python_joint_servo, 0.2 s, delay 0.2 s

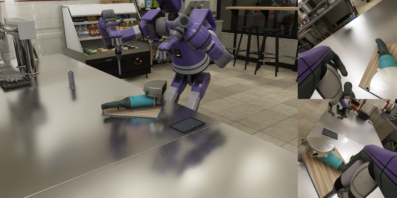R joints 91 44 -33 112 86 -92 -2, 482 -126 291, -2 5 -100, 52 86 3, 29, tips 15 22 124, 24 65 125, 7 66 126, -10 43 55. L joints 77 49 -22 121 56 -100 31, 510 230 258, 0 -1 -100, -98 18 0, 7, tips 18 -32 106, 18 -63 108, 6 -44 74, -10 -40 66. Torso joints 389. Base. Camera 1616 1043 572, -72 -60 -34, -63 77 -2
right.servo_j([1.592, 0.767, -0.580, 1.953, 1.508, -1.601, -0.029])
right.gripper.move(0.029)
right.move_thumb(0.015, 0.022, 0.124)
right.move_index(0.024, 0.065, 0.125)
right.move_middle(0.007, 0.066, 0.126)
right.move_ring(-0.010, 0.043, 0.055)
left.servo_j([1.349, 0.850, -0.382, 2.103, 0.981, -1.750, 0.538])
left.gripper.move(0.007)
left.move_thumb(0.018, -0.032, 0.106)
left.move_index(0.018, -0.063, 0.108)
left.move_middle(0.006, -0.044, 0.074)
left.move_ring(-0.010, -0.040, 0.066)
torso.move(0.389)
base.move(0.000, 0.000, 0.000)

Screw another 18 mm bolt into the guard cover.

right.servo_j([1.600, 0.760, -0.585, 1.949, 1.507, -1.606, -0.024])
right.gripper.move(0.014)
right.move_thumb(0.019, 0.053, 0.114)
right.move_index(0.022, 0.050, 0.119)
right.move_middle(0.006, 0.052, 0.119)
right.move_ring(-0.010, 0.043, 0.056)
left.servo_j([1.343, 0.855, -0.377, 2.100, 0.984, -1.744, 0.533])
left.move_middle(0.006, -0.043, 0.074)
left.move_ring(-0.010, -0.040, 0.065)
base.move(0.004, 0.014, 0.000)
